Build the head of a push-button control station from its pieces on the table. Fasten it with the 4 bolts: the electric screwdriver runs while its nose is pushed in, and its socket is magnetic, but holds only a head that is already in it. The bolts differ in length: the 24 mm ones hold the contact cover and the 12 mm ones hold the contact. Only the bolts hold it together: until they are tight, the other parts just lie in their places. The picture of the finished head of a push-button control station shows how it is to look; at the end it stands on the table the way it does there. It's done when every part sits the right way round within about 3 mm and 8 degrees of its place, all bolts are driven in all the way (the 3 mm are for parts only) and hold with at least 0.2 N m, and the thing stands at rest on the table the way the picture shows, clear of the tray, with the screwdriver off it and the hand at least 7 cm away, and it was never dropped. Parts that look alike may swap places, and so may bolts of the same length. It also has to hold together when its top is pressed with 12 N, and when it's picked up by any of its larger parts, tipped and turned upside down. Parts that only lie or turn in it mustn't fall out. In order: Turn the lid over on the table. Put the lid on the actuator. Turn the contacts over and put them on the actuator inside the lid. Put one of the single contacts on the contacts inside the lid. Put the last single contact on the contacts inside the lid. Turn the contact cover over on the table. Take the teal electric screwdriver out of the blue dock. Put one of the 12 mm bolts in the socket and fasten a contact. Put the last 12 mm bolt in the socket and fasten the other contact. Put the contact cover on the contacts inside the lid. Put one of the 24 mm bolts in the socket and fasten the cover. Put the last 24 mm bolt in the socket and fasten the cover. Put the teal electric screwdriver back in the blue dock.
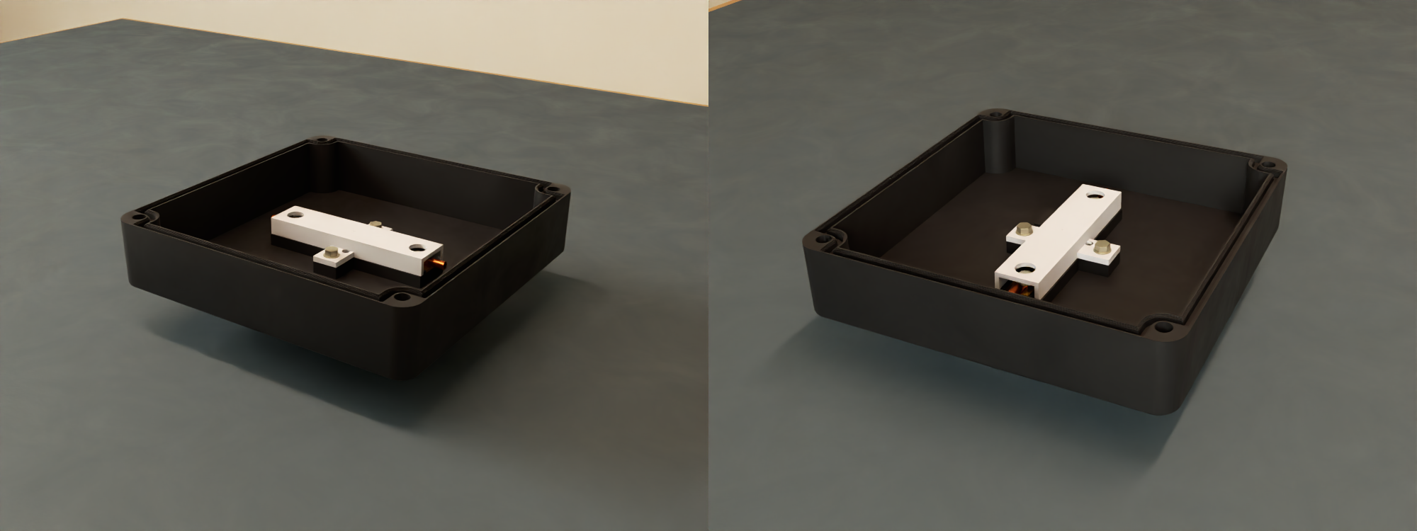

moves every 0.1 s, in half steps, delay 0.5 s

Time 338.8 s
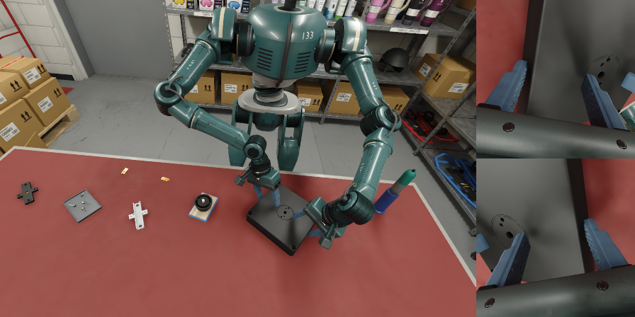C545 R539662357531592476429539559063e456590401 L561661338471593523431463562063e615594386

R511494490 L486498511
R511490490496500494507 L486494511
R511486490 L486490511
R510482491 L484486511
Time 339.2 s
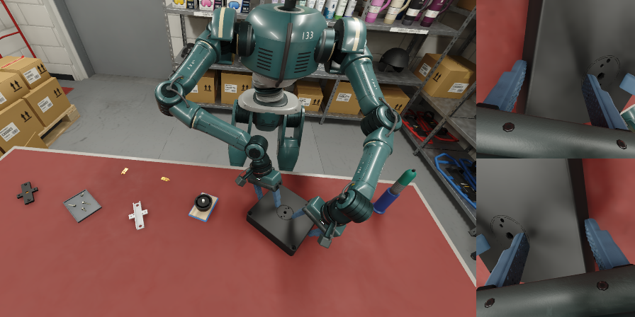C545 R539662357529593477428537559065e457590400 L561662338473594522430465562065e616594386

R510480491 L484486511504502506507
hold
hold
hold
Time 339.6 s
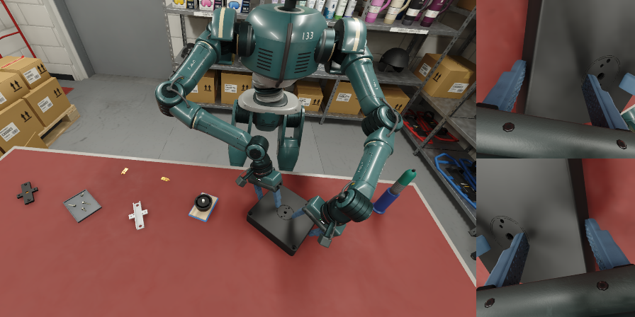C545 R539661356529593478428537559065e457590400 L561661338473594522430465562065e617594386

hold
hold
hold
hold
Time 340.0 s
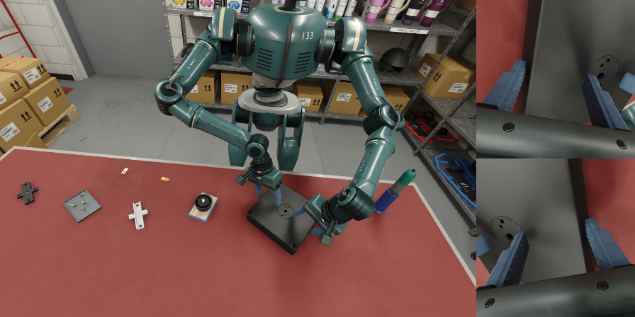C545 R539660357529593477428537559065e456589400 L561659338473594522430465562065e617594386

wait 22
R513490490 L484494511
R513486490 L484490513
R513476490 L484484513
R513466490 L484476513
R508460491494496493500 L481466514504498506500
R501456492494492493500 L478460521504494506500
R493456495494486493500 L473460527504490506500
R484460497496480494500 L468468534504484506500
R478470499496476494500 L464480539506478507500
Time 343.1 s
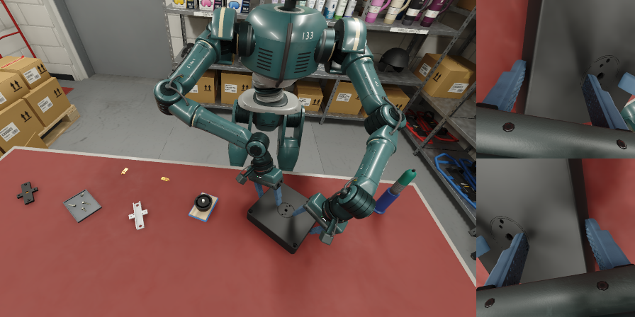C545 R539657357529593478428537559065e456588400 L561657338473594522430466562065e618593385

R478484501496474494500 L462494542506476507500
R478498501494474493500e471490516 L460504542504476506500
R480508502494474493500 L460512542504476506500
R481516503496478494500 L462518538504480506500
